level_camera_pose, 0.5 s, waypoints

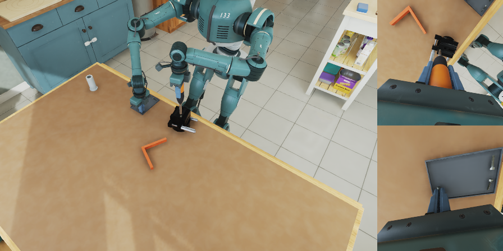R -261 1003 941, -6 100 3, 54 0 84, 3. L -36 750 812, 0 100 0, 30 0 95, 36. Base. Camera 1019, 0 77 64, 100 0 0
R435751485494600503554500584003 L491687453500600500530500595036 B500500500

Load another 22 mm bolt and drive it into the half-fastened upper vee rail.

R438740486508598484515515598000 L473679473500600500530500595026
